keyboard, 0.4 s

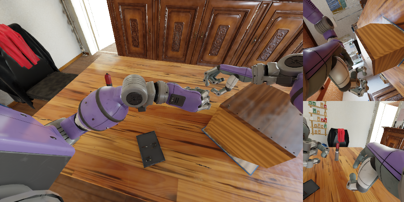R 213 303 347, -58 82 -5, -57 -36 74, 8, tips 17 28 106, 18 58 107, 6 44 72, -10 40 64. L 162 278 290, 71 23 66, -68 1 73, 8, tips 17 -30 106, 18 -64 107, 6 -43 75, -10 -40 66. Base. Head 29 47. Camera 555, 0 73 68, 100 0 0

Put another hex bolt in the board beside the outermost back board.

R> a10 f47 s52 k3 e12 l7 L> x1
